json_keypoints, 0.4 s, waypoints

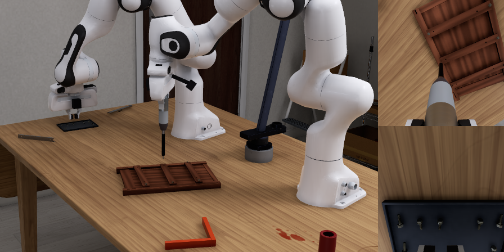R 406 -693 43, 0 0 -100, -100 8 0, 11. L 352 -84 237, -1 1 -100, 71 71 0, 32. Camera 1359 1529 774, -54 -78 -31, -83 56 2
{"right": {"points": [406.2, -693.4, 163.3, 421.6, -694.7, 43.4, 390.9, -692.2, 43.3]}, "left": {"points": [352.7, -85.5, 356.8, 370.0, -66.1, 236.8, 333.2, -102.8, 236.8]}}

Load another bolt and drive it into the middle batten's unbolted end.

{"right": {"points": [407.7, -692.7, 152.4, 423.1, -693.9, 32.4, 392.4, -691.7, 32.4]}, "left": {"points": [352.7, -85.5, 351.9, 358.9, -77.2, 231.9, 344.5, -91.6, 231.9]}}
